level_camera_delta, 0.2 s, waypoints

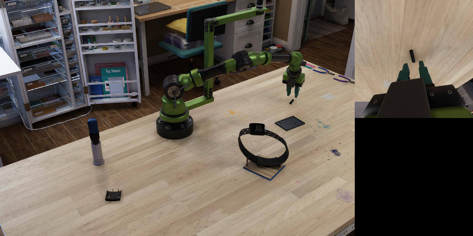R 552 948 1788, 13 97 22, -85 -1 52, 28. Camera 1757, -1 52 86, 100 3 0

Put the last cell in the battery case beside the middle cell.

R501506502500500500472
